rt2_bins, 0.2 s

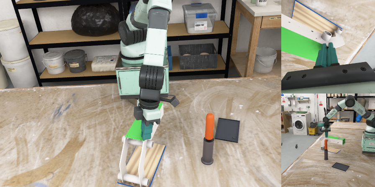R 534 29 953, 7 -14 -99, 92 39 0, 5. Camera 1247 88 1579, -84 -8 -54, -4 100 -8

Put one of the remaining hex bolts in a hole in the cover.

0 129 129 129 128 130 98 255
